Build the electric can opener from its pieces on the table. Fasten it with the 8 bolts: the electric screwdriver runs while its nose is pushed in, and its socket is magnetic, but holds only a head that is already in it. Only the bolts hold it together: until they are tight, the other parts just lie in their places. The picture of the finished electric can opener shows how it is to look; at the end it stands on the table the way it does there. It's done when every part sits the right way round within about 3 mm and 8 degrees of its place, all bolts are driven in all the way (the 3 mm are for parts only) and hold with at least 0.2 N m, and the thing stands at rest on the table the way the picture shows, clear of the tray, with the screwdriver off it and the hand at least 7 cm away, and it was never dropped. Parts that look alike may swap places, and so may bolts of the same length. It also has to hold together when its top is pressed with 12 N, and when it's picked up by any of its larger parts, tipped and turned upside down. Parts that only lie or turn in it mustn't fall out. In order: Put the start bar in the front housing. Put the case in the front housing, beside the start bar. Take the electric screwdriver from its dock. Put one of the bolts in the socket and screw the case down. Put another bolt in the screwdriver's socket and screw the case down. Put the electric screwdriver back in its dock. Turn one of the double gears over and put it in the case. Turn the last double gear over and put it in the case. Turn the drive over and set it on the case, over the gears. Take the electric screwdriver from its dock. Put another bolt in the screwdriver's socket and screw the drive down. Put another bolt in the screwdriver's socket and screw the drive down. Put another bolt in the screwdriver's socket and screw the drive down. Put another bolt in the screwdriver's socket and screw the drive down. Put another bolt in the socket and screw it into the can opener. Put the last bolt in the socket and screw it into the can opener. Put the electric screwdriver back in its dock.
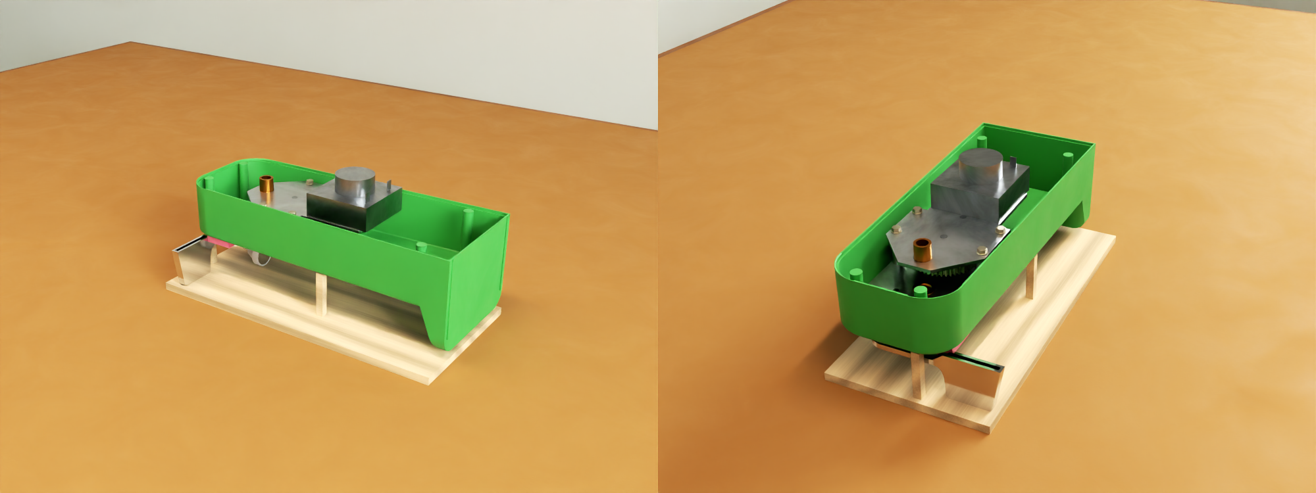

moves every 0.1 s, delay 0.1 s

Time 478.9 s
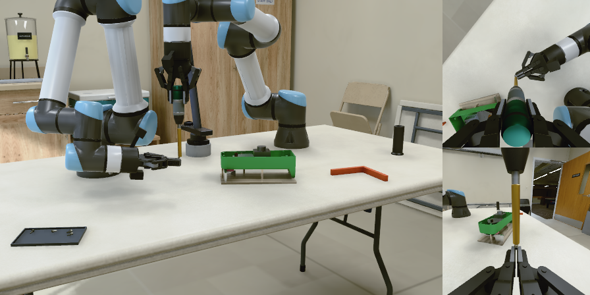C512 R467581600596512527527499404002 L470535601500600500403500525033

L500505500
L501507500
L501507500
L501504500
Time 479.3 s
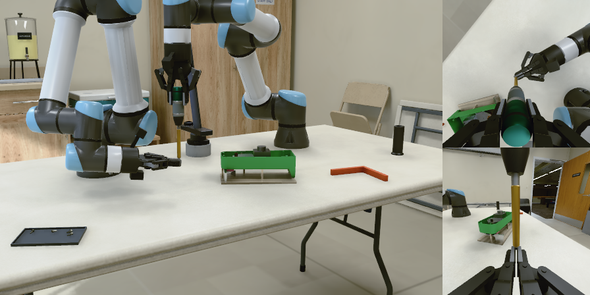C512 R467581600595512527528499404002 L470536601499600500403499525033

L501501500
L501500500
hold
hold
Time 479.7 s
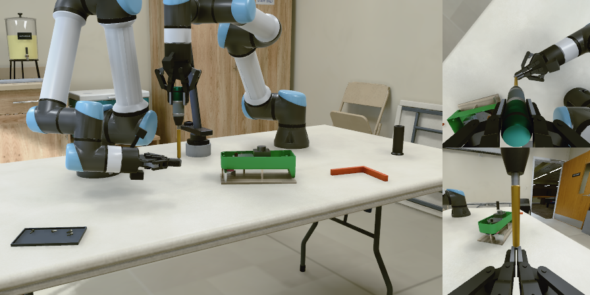C512 R467581600596512527527499404002 L470535601499600500403499525033

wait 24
L501500500
L500498500
L500497500
L500495500
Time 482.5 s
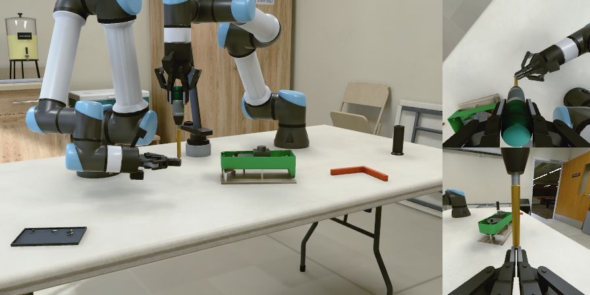C512 R467581600596512527527499404002 L470535601500600500403500525033

L500494500
L500494501
hold
hold
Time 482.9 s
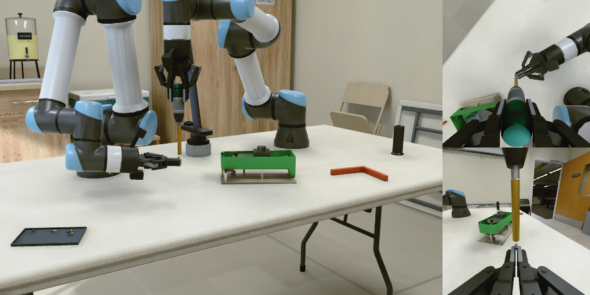C512 R467581600596511527527499404002 L470533601500600500403500525033

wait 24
R500500500500501501500
R500500500499501505500 L500500499
R499499500498500509500 L500501499
R499499500497500512500
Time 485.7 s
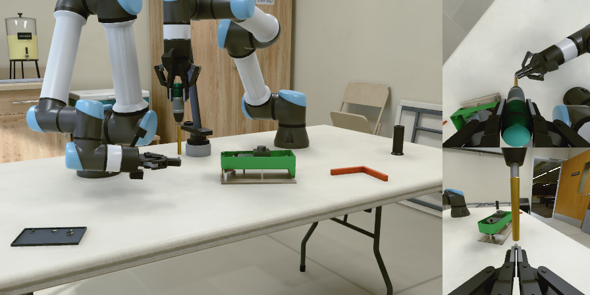C512 R467581600595516526527500404002 L470533601500600500403500525033

R499499500497500511500
R499499499498500507500
R499500499499500503500
R500500500
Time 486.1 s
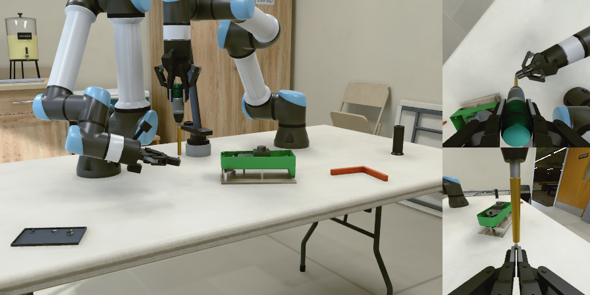C512 R466580600592529526527500404002 L470533601500600500403500525033

hold
hold
hold
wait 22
L499500499
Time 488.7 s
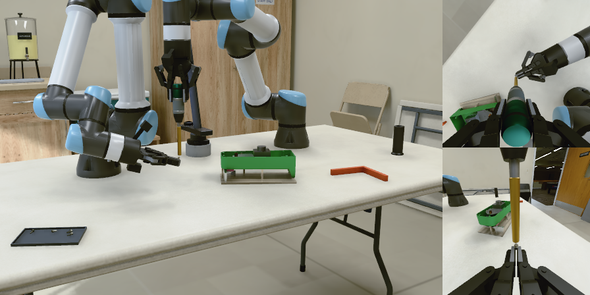C512 R467580600592529526527500404002 L470533601500600500403500525033

hold
hold
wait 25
L500500500
L500502500
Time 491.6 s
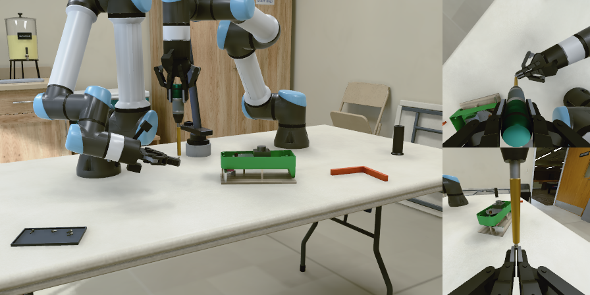C512 R467580600592529526527500404002 L470534601500600500403500525033

L500504500
L500503500
L500502500
L500504500
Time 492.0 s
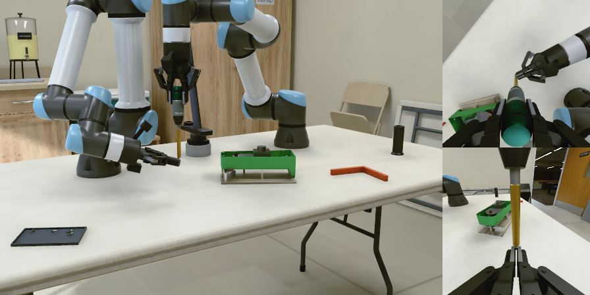C512 R467580600592530526527500404002 L470535601500600500403500525033

L500506500
L501507500
hold
L500501500
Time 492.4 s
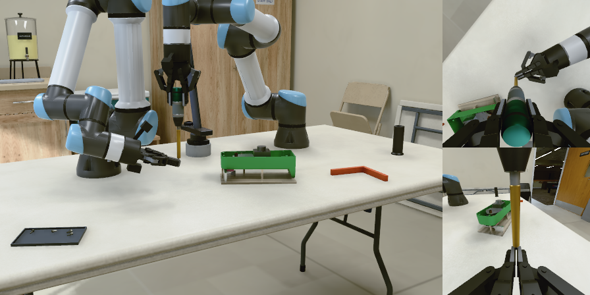C512 R467581600592530526527500404002 L470536601500600500403499525033

L500499500
hold
hold
hold
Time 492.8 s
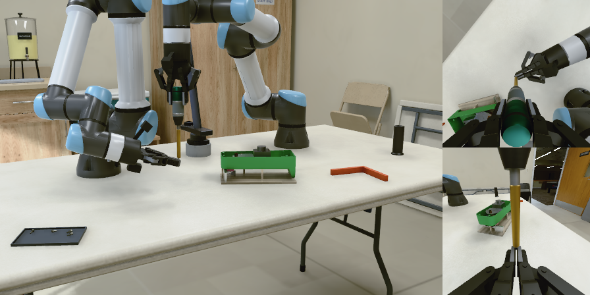C512 R467581600592530526527500404002 L470535601500600500403500525033

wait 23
L501500500
L501498500
L500496500
L500494501
L500494501
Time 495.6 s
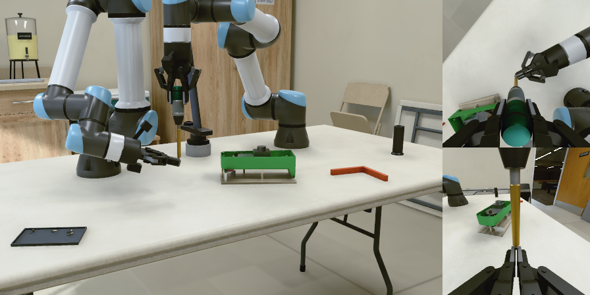C512 R467580600592529526527500404002 L470534601500600500403500525033

L500495500
hold
L500498500
hold
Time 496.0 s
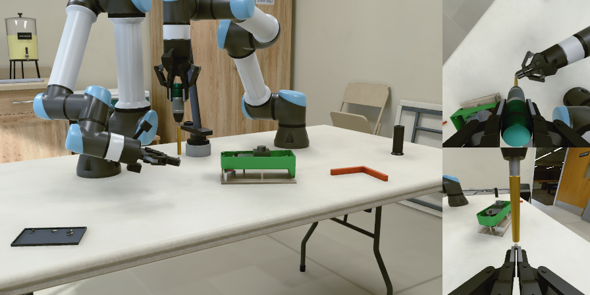C512 R467580600592529526527500404002 L470533601500600500403500525033

hold
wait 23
R499499500498500506500 L500500499
R499499500497500512500 L499501499
R499499500497500510500
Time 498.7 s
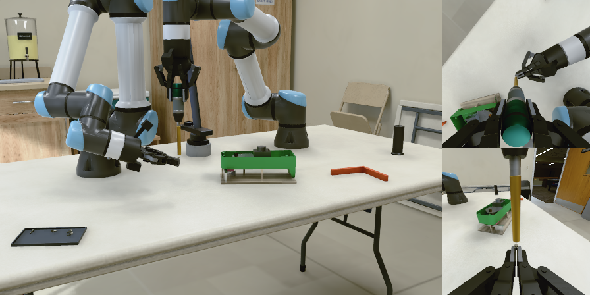C512 R466580600589538525527500404002 L470533601500600500403500525033

hold
hold
hold
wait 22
R500499500500502500500
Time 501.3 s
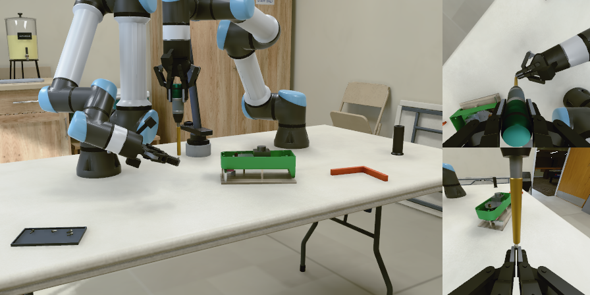C512 R466580600588541524527499404002 L470533601500600500403500525033

R500499500500503499500 L500500500
hold
R500500500500501500500
hold
